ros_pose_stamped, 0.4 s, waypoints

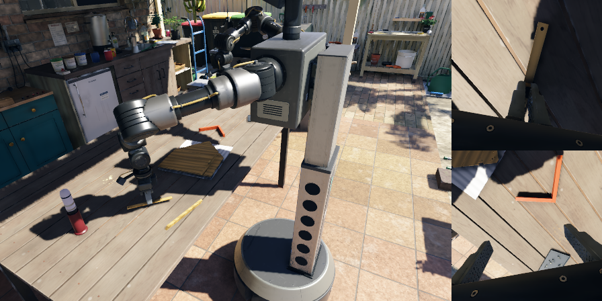R 470 -250 237, 0 -1 -100, 87 -50 0, 110. L 457 447 32, 1 0 -100, 72 -69 0, 7. Base. Camera -248 1042 767, 42 -75 -51, -88 -47 -4
right_pose: {position: {x: 0.4697, y: -0.2504, z: 0.2371}, orientation: {x: 0.865, y: 0.501, z: -0.003, w: 0.002}}
right_gripper: {position: 0.1100}
left_pose: {position: {x: 0.4572, y: 0.4473, z: 0.0320}, orientation: {x: 0.920, y: 0.393, z: 0.003, w: 0.001}}
left_gripper: {position: 0.0067}
base: {forward: 0.0000, left: 0.0000, turn_left: 0.000}

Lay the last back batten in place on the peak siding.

right_pose: {position: {x: 0.4694, y: -0.2508, z: 0.2372}, orientation: {x: 0.865, y: 0.501, z: -0.002, w: 0.002}}
left_pose: {position: {x: 0.4697, y: 0.4067, z: 0.0726}, orientation: {x: 0.967, y: 0.255, z: 0.000, w: -0.002}}
left_gripper: {position: 0.0000}
